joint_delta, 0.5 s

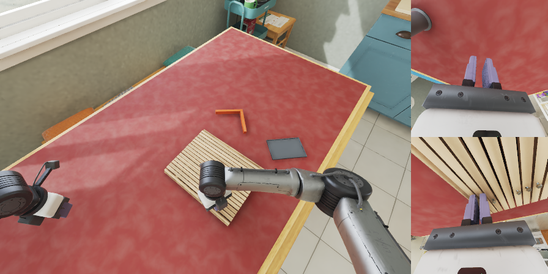R joints 59 22 -87 109 70 -97 -123, 364 -38 41, -18 -11 -98, 51 -86 0, 6. L joints 64 89 -83 129 77 -76 33, 330 420 129, 0 0 -100, -15 -99 0, 16. Torso joints 385. Base. Head 0 58. Camera 229 0 680, 54 0 -84, 0 -100 0

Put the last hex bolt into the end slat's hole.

R500500500500500500500515 B500500500 E499500
